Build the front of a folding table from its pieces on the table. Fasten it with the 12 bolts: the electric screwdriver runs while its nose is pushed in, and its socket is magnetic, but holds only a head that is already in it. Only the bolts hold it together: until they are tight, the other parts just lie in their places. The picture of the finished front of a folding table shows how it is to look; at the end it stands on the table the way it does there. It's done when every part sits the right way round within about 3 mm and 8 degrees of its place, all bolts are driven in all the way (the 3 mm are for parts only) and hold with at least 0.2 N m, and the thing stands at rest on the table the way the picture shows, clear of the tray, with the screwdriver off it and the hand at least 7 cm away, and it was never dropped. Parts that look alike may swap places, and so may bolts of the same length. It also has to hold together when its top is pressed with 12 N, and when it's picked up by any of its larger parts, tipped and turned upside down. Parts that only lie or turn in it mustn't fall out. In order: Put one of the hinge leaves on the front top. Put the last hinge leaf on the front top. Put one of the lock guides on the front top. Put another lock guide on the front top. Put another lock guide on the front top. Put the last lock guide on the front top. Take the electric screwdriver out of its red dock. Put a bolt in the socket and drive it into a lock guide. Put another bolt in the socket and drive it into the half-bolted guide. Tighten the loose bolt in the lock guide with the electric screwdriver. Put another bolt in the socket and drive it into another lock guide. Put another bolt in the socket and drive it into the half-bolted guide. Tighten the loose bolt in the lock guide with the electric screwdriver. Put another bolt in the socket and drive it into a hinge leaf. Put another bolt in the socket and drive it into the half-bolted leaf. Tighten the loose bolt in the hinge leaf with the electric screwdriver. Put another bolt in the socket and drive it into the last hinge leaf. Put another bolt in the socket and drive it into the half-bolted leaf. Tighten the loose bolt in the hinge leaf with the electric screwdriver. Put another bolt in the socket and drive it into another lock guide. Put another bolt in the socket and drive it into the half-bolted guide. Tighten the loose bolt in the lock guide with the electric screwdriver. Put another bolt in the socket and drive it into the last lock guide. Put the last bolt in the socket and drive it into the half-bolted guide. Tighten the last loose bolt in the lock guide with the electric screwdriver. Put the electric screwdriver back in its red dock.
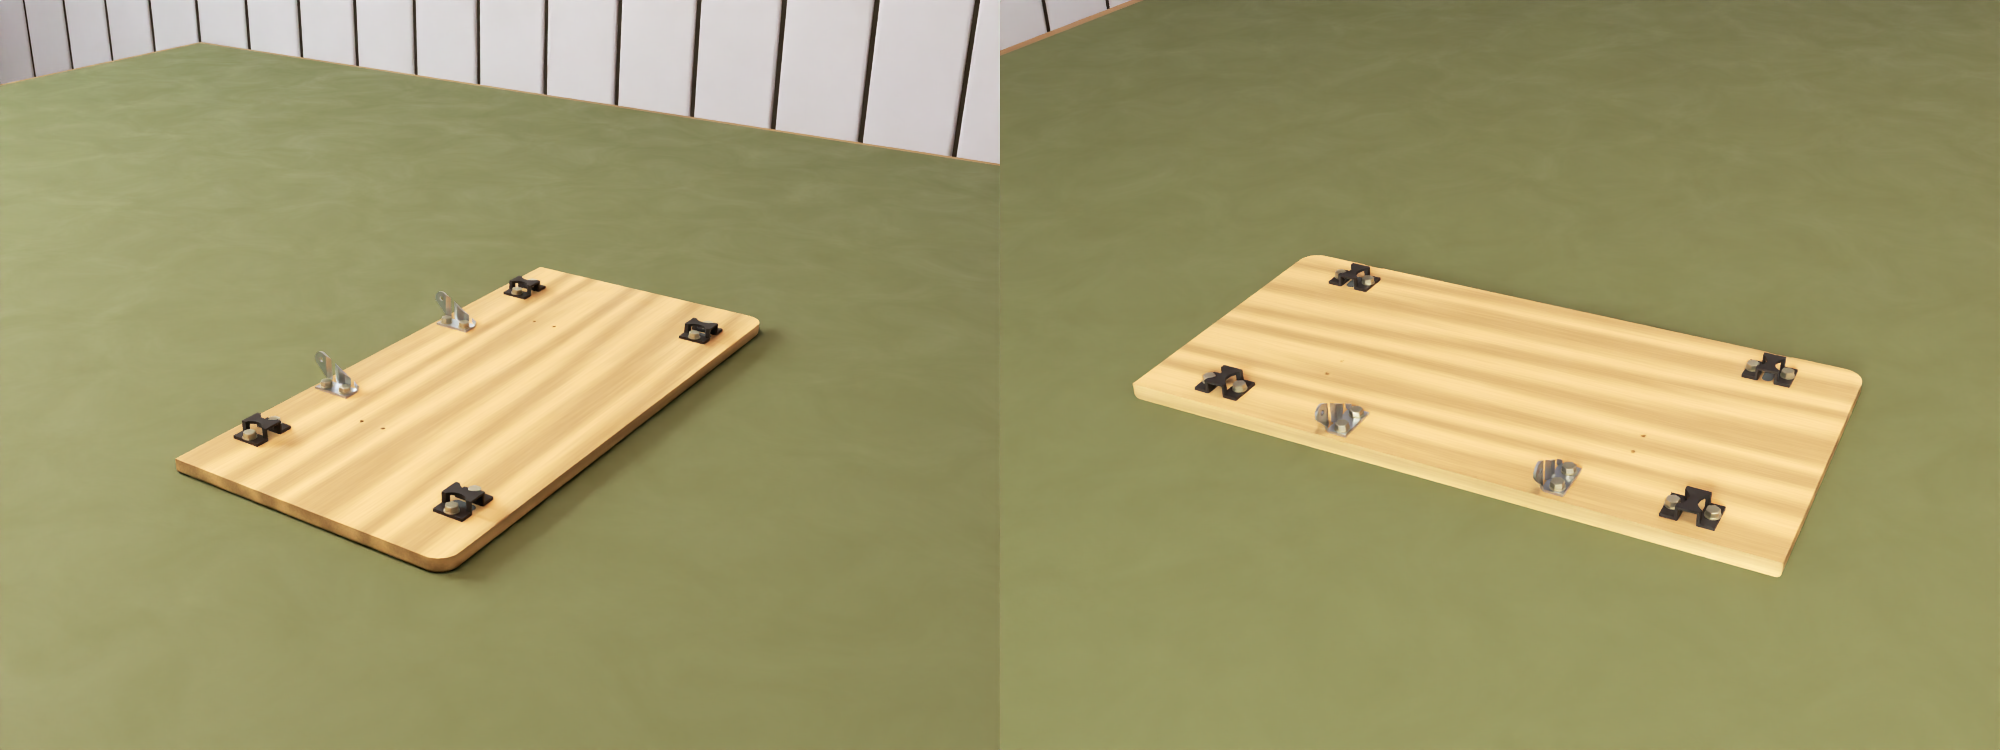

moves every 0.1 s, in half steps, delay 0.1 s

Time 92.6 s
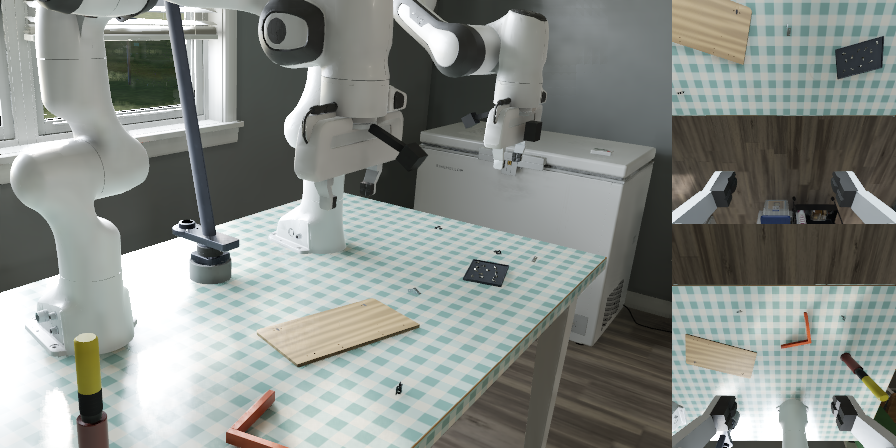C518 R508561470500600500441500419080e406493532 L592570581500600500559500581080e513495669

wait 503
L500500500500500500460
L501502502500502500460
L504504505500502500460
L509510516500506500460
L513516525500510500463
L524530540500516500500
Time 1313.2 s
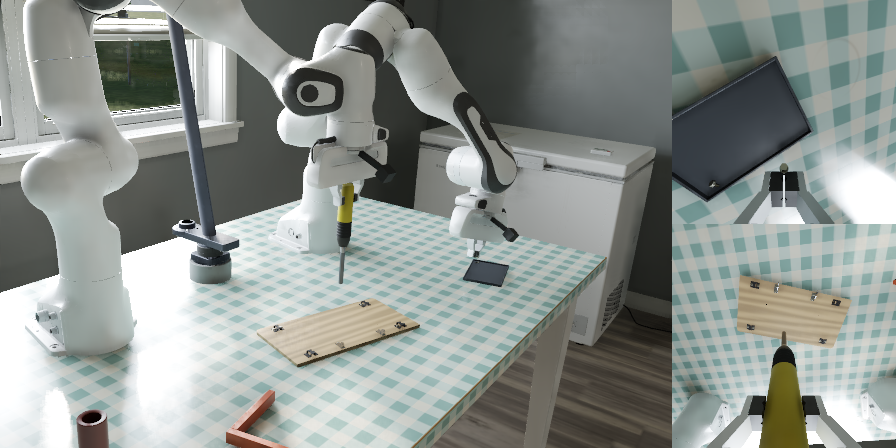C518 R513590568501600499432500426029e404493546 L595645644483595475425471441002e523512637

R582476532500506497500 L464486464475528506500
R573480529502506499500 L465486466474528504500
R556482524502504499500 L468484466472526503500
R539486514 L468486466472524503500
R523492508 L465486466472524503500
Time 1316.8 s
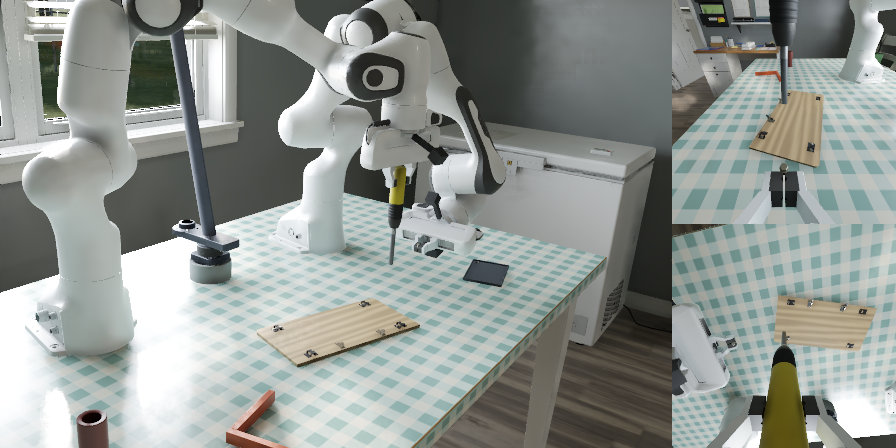C518 R537583577501600500428500431029e426499543 L554626601444526421419500558002e527507648

L494512495e508504497
L490518493e514506502
L487522492e518506504
L485524489e521506505
L481526484e523506508
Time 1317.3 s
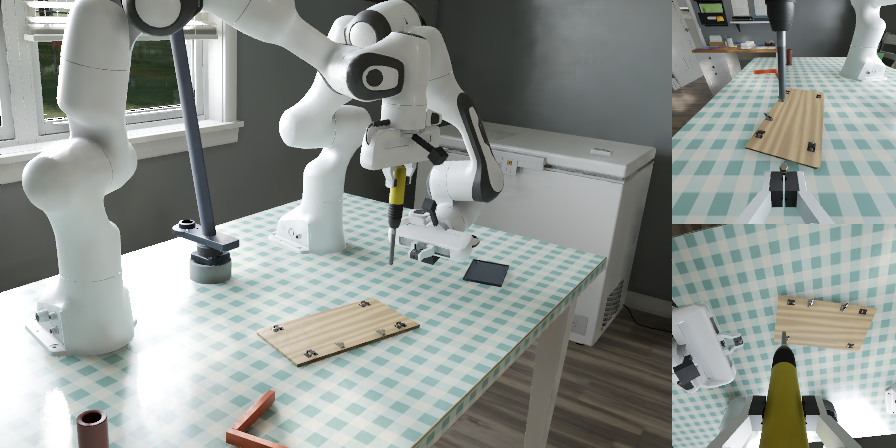C518 R537583577501600500428500431029e426499543 L552630600444526422419501558002e530508648

L479526481e525506511
L475524479502502499500e527506513
L475520476e524506517
L475514471e524504520
L478508469e524502522
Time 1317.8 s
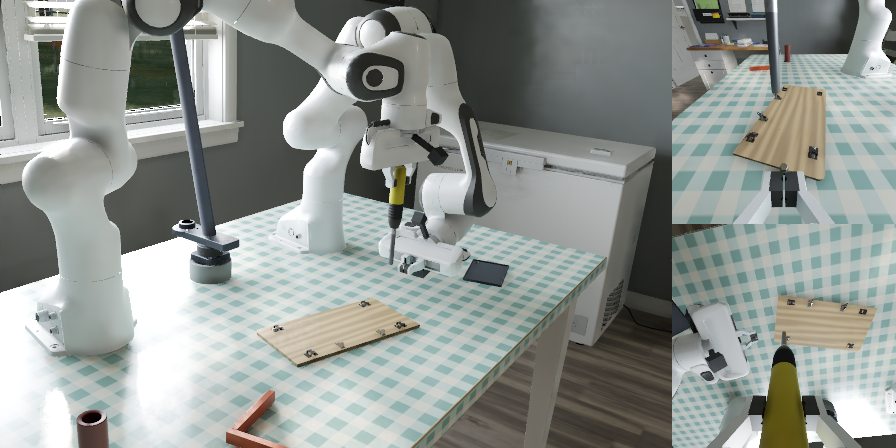C518 R537583577501600500428500431029e426499543 L545637594443526422419500559002e537510650

L478502466e522502524
L479496468e519500523
L482492468e515500524
L486488471e514498522
L490486473e511498519
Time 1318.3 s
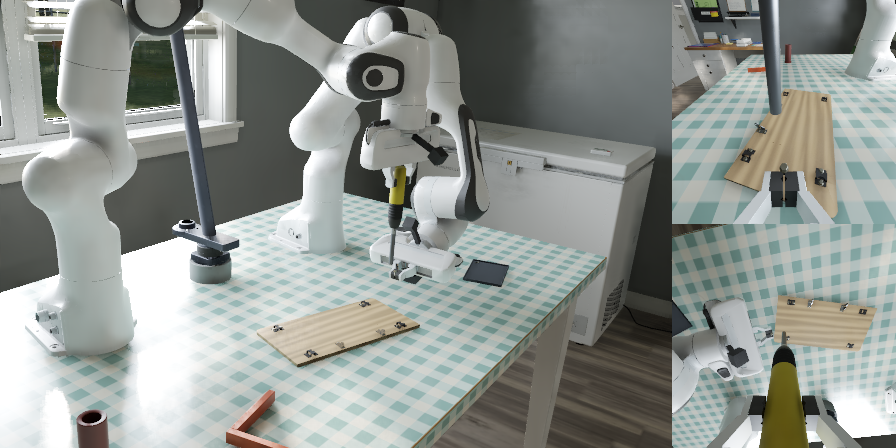C518 R537583577501600500428500431029e426499543 L540636585443526422419500559002e542511656

L492486476e507498517
L494488482e508498514
L495490486
L497494492
hold
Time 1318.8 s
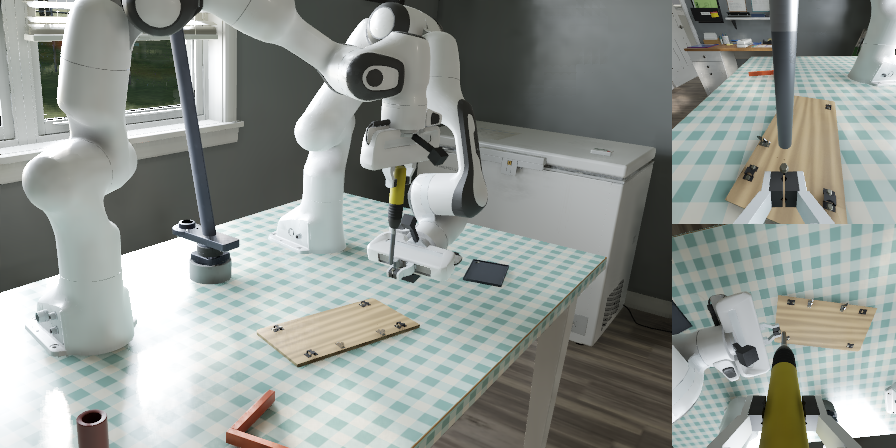C518 R537583577501600500428500431029e426499543 L538633580443527422419500559002e544510660

hold
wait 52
R501500502500494500500
R504504505500480500500
R505508506500468500500
R506510508499464498500
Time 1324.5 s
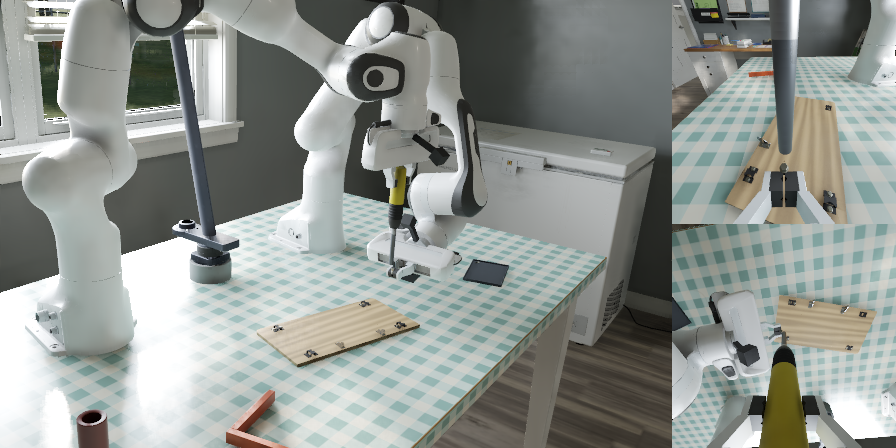C518 R537583578501600500432500426029e427499543 L538633580443527422419500559002e543510660

R505508506499470498500
R502504503500484500500 L500498500
hold
hold
hold
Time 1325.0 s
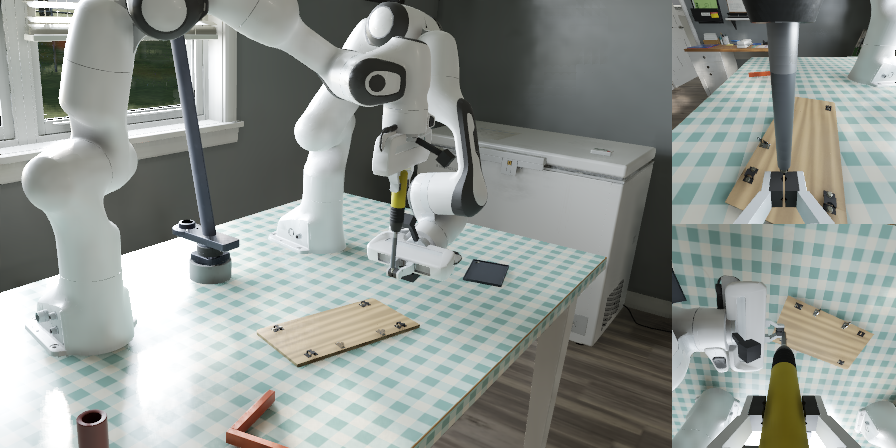C518 R538585579501600500449500414029e428500542 L538633580443527422419500559002e543510660

hold
R500498500500498500500
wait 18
R499498498502500499500
hold
hold
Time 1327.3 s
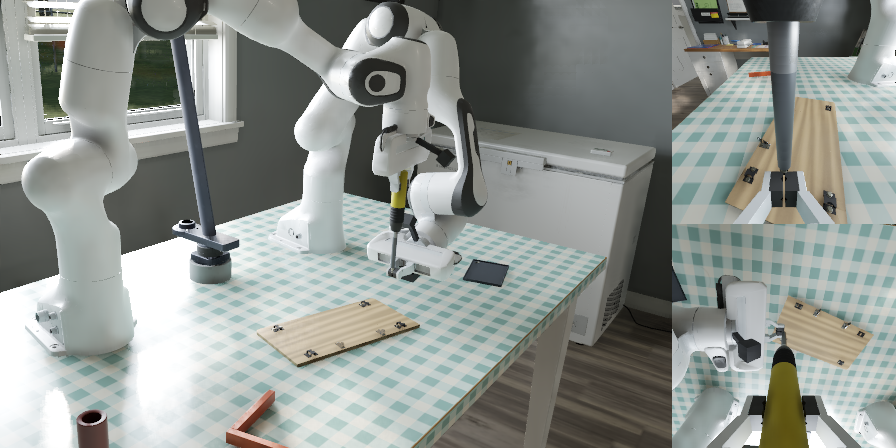C518 R538585579501600500450500413029e428500542 L538633580443526422419500559002e543510660

hold
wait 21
R500500500
R500502500
hold
R500502500
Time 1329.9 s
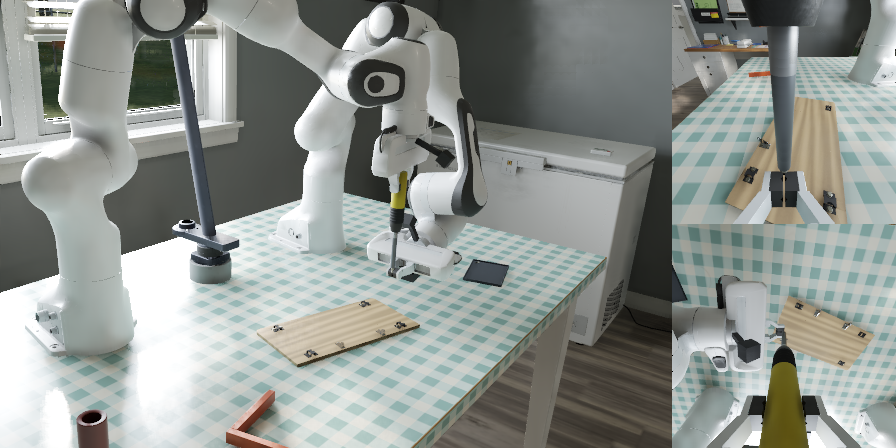C518 R538586579502600500450501413029e428500542 L538633580443526422419500559002e543510660

R500502500500498500500
R500502500500492500500
R500502500500488500500
R500500500500486500500
R500500500500486500500
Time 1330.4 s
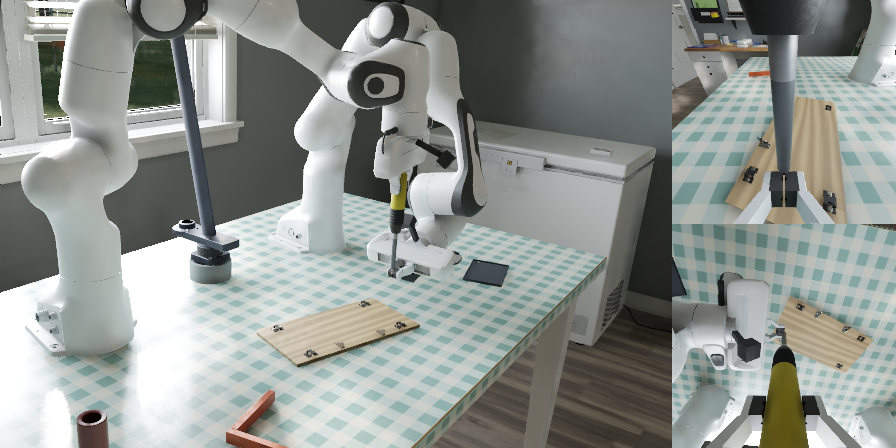C518 R538586579502600500455501410029e428500542 L538633580443527422419500559002e543510660

R500500500500486500500
R498500501500486500500
R500498500500486500500
R500498500500486500500
R500498500500486500500
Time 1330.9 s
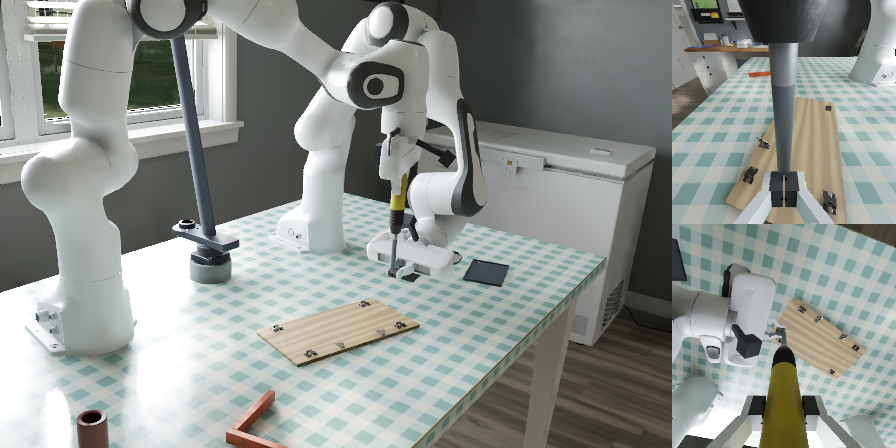C518 R538586579502600501468501405029e428500542 L538633580443526422419500559002e543510660

R500498500500486500500
R500498500498488501500
R500498500501492502500
R500500500500498500500
R500500500500506500500
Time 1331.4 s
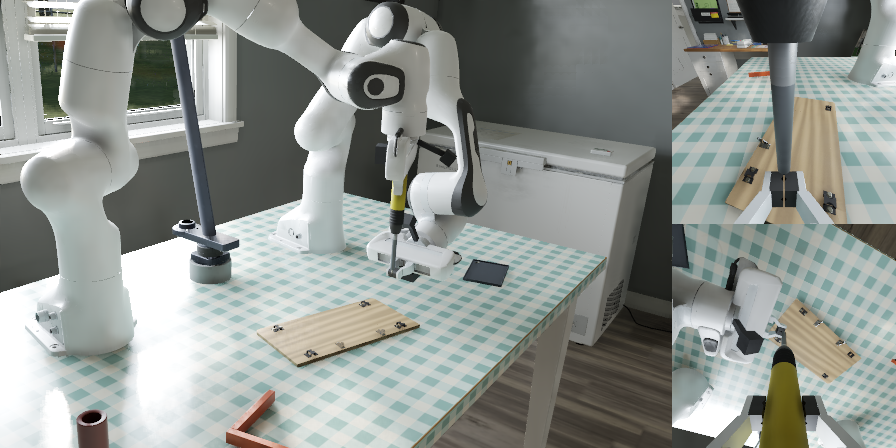C518 R538587579502600501477501403029e428500542 L538633580443527422419500559001e543510660

R500500500498510501500
R500500500500508500500
R500500500
L500500500
hold
hold
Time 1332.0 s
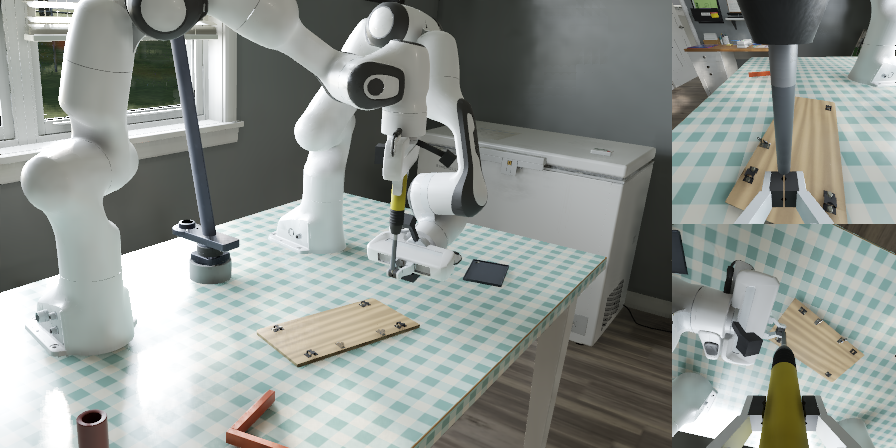C518 R538587579502600501472501404029e428500542 L538633580443527422419500559001e543510660

hold
hold
hold
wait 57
L500500500500498500514
R500496500 L500500500500498500511
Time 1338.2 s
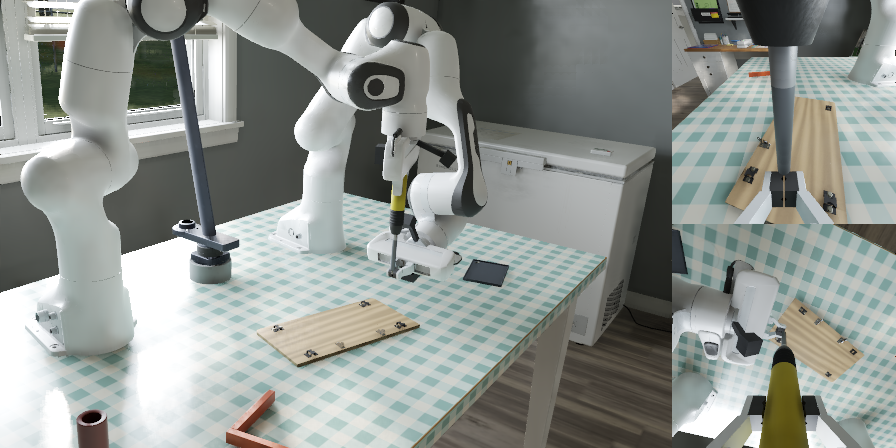C518 R538587579502600501472501404029e428500542 L538633580443526422419500559001e543510660

L500500500500500500500
hold
R499498498
R498496497 L502500503
R495494494 L505502506
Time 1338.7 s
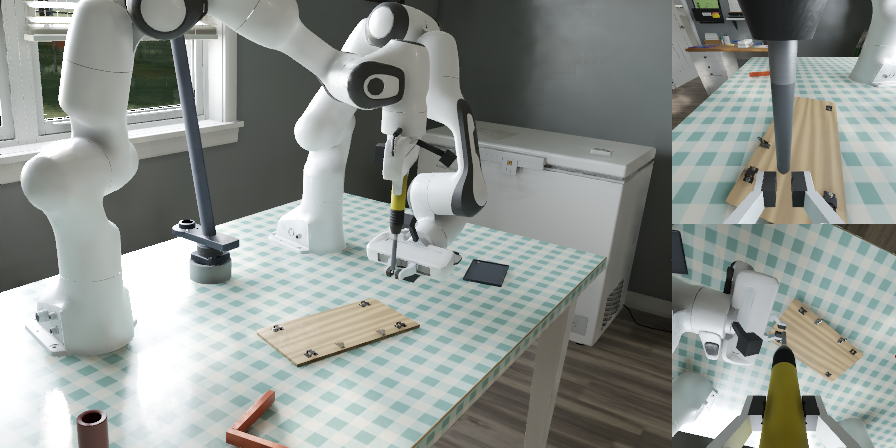C518 R538587579502600500472501404029e428500542 L538633580444526422419500559012e543510660

R490494490 L509504513500502497500
R486494483500498500500 L508506514502504496500
R473498465500494500500 L498514504506510491500
R460504448498490501500 L483520490511516485500
R447514432498488501500 L469522478513520481500
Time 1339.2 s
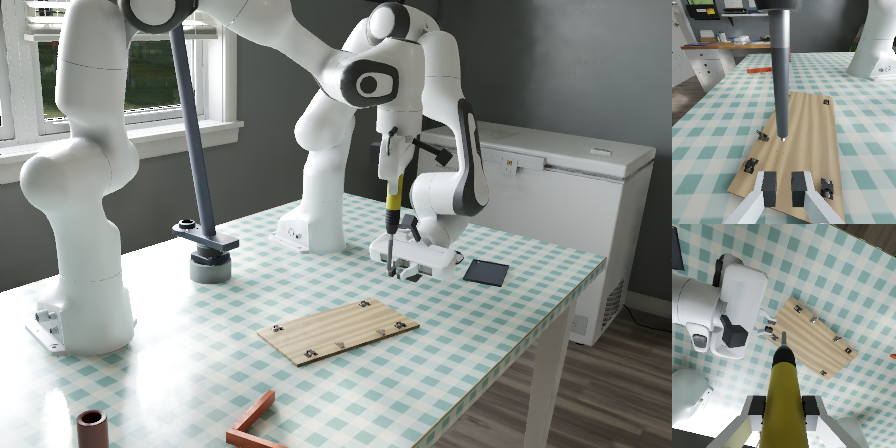C518 R534586574502600501475501403029e423498542 L539635582442530424421502562012e544510660

R439520426498486501500 L465520471514522478496
R436522421500484500500 L463518470514524478500
R434524422498484501500 L463518470514524478500
R434524422498484501500 L465518468513526481500
R434526422500484503500 L463520470513526481500
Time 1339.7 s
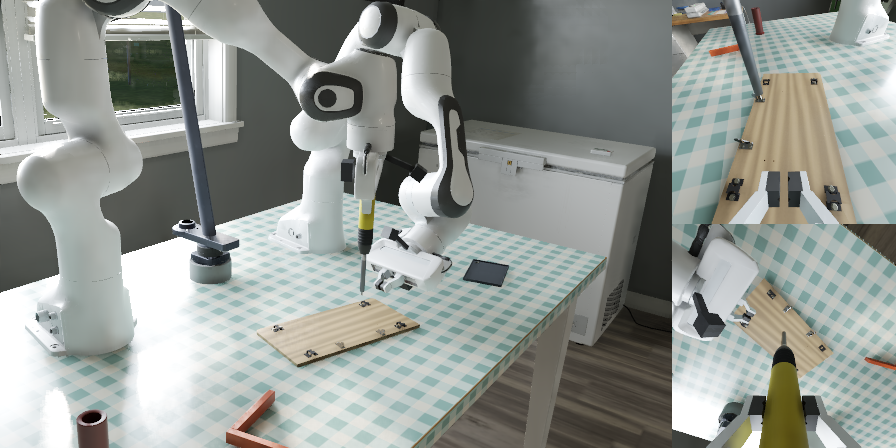C518 R519591555503600501488501401029e408493544 L531640575435549442436507577006e539510653

R435530423498484501500 L465520468513526481500
R436534428498486501500 L462518468513526481500
R444532439498488501500 L465520468513526481500
R458528452498490501500 L465522471513526483500
R475522469498492501500 L471524477512524486500
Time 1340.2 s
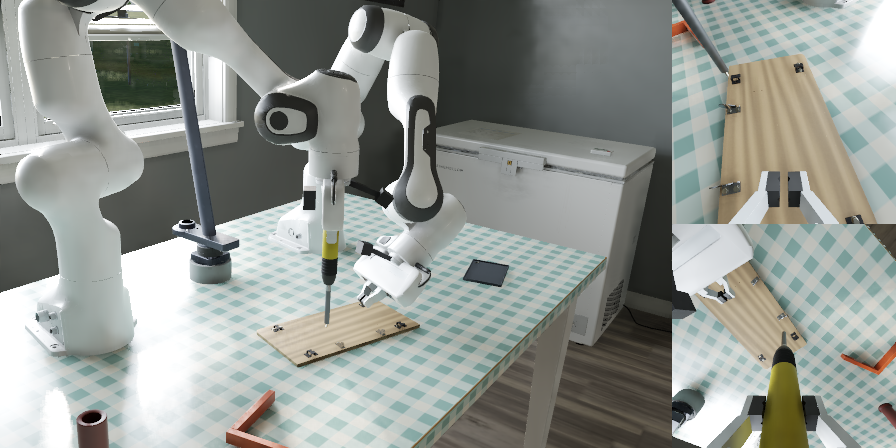C518 R503600536502600501503501400029e397492546 L521645566433566466458505591006e534513643

R487518482 L476522480509520489500
R495512494 L485522486506514491500
R500508500 L491520491504510492500
L496514498502506496500
L500508500
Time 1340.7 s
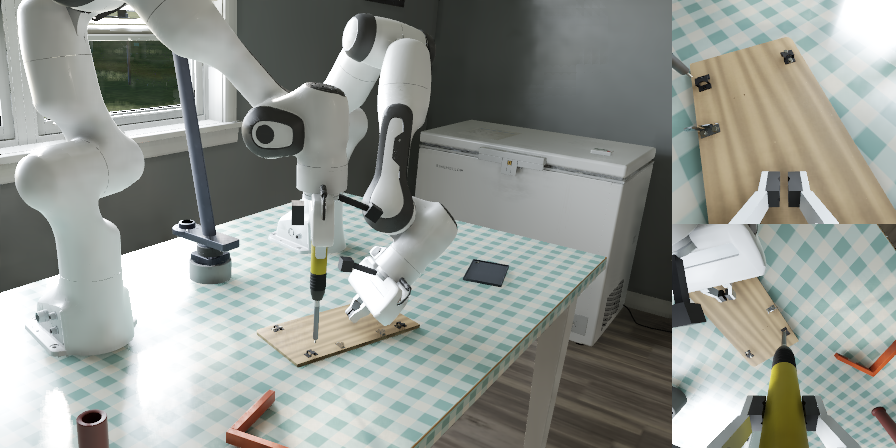C518 R499604531502600500506500400029e398492545 L516651562435574483475500597006e532518636

R500498500
hold
hold
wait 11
R500498500500498500500
hold
